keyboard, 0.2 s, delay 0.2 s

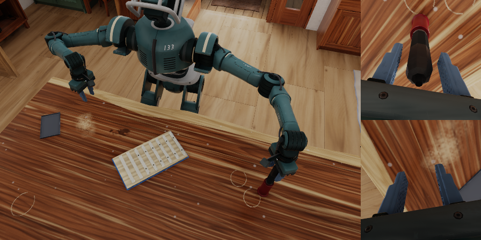R -445 898 833, -1 100 -1, -47 -1 -88, 40. L 345 878 427, 0 100 -1, -20 1 98, 50. Base. Camera 1072, -1 80 61, 100 1 0

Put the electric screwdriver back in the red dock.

L> a1 r33
